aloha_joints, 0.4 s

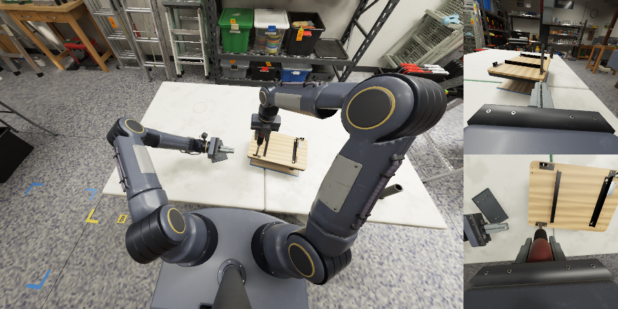R joints -25 37 -7 92 -17 59 29, 480 -83 248, -1 0 -100, -1 -100 0, 35. L joints 31 73 19 85 46 62 32, 485 48 115, 0 -99 -10, -100 0 0, 2. Torso joints 559. Base. Camera 41 7 798, 52 5 -85, 10 -100 0
[0.541, 1.274, 0.330, 1.489, 0.804, 1.082, 0.557, 0.01, -0.437, 0.650, -0.126, 1.604, -0.297, 1.036, 0.507, 0.31, 0.559, 0.000, 0.000, 0.000]

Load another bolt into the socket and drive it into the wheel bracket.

[0.540, 1.273, 0.330, 1.490, 0.804, 1.082, 0.557, 0.00, -0.403, 0.635, -0.112, 1.609, -0.273, 1.028, 0.470, 0.00, 0.559, 0.000, 0.000, 0.000]
